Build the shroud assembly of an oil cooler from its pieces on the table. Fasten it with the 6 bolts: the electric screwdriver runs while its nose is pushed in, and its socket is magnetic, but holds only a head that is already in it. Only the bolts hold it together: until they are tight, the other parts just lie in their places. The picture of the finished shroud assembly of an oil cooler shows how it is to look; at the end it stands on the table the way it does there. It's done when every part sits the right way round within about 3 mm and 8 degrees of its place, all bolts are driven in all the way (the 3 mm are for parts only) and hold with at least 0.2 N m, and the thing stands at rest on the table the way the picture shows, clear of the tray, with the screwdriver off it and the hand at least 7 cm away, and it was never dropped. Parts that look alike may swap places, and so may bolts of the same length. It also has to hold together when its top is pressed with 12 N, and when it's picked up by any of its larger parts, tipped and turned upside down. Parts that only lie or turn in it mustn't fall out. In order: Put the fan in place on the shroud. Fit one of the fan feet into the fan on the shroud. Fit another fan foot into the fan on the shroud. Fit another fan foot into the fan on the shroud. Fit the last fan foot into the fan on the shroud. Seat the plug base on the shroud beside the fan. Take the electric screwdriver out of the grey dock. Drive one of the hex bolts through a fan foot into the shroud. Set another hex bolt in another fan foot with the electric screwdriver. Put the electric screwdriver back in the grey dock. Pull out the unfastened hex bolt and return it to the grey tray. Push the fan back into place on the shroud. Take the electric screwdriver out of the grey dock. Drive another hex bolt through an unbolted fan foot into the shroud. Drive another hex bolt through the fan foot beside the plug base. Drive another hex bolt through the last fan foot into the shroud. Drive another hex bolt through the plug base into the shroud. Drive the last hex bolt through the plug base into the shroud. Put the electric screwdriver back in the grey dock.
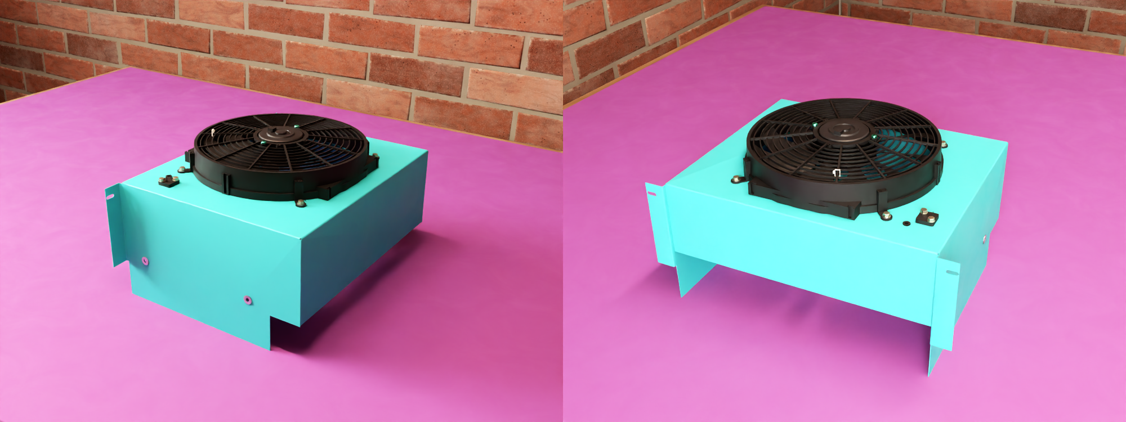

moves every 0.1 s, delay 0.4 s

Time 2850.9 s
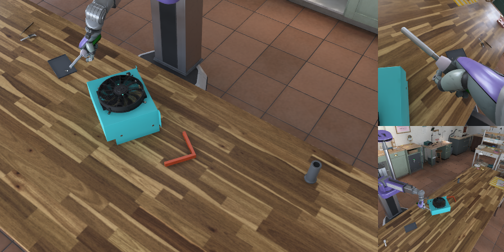C550 R392795590531591473414539533000t535564602i519532574m505529574r491526568l480528564e409738621

R492510508495515490500
R493510508495516489500
R494509508495516489500
R495509508496515490500
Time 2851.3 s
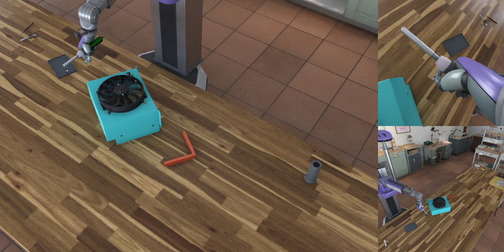C550 R389800592536583458430554547000t535564602i519532574m505529574r491526568l480528564e402742626

R494509507496515490500
R494509507496515490500
R495509507496516490500
R496510507496516489500
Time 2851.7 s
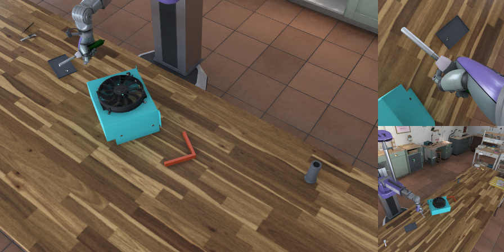C550 R387804594537574444452567556000t535564602i519532574m505529574r491526568l480528564e395747632

R496509506495515489500
R496509506496515489500
R496509506496515489500
R496509506496515489500
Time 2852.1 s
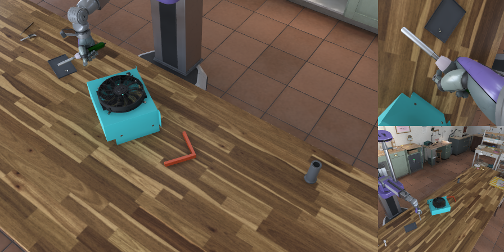C550 R385809596533564431476577560000t535564602i519532574m505529574r491526568l480528564e390752637

R497509506496515489500
R498509505497516489500
R497509505497515489500
R498509504497515489500
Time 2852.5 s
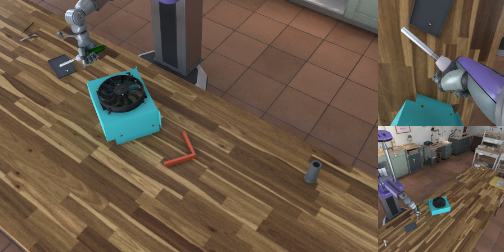C550 R383813597526554420503583556000t535564602i519532574m505529574r491526568l480528564e386758643

R498508504497513491500
R499506503498511492500
R500503503499507495500
hold
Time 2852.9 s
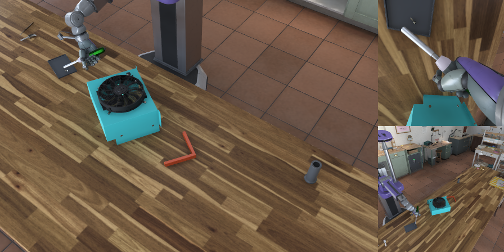C550 R382817599515546412528583548000t535564602i519532574m505529574r491526568l480528564e384764649

hold
hold
hold
hold
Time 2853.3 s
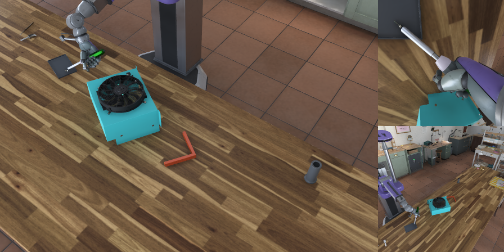C550 R382819599509543410540581543000t535564602i519532574m505529574r491526568l480528564e384767652

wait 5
Rl502500491
hold
hold
hold
Rl502501491
hold
hold
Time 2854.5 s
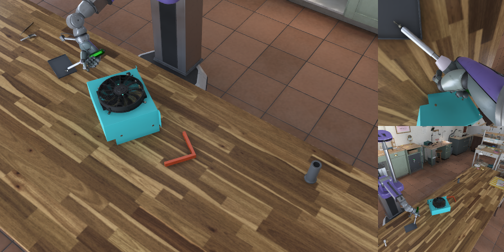C550 R382819599509543410539581543000t535564602i519532574m505529574r491526568l481528564e384767652

hold
hold
hold
Rl502501492
hold
hold
hold
hold
hold
hold
hold
Rl502502492
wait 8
